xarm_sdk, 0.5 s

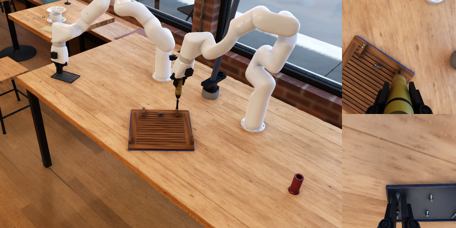R 499 -782 30, 16 5 -99, -30 95 0, 8. L 281 -13 207, -4 -25 -97, -98 20 -1, 33. Camera 1456 942 1137, -61 -52 -60, -68 73 6
right.set_servo_cartesian([498.9, -782.3, 30.2, -179.9, 9.9, -162.4])
right.set_gripper_position(76)
left.set_servo_cartesian([280.7, -13.0, 206.9, -179.7, -14.5, -101.4])
left.set_gripper_position(317)

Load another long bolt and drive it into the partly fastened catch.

right.set_servo_cartesian([499.0, -782.3, 29.2, -179.9, 9.9, -162.4])
right.set_gripper_position(29)
left.set_servo_cartesian([280.5, -12.6, 205.9, -179.6, -14.4, -101.5])
left.set_gripper_position(0)
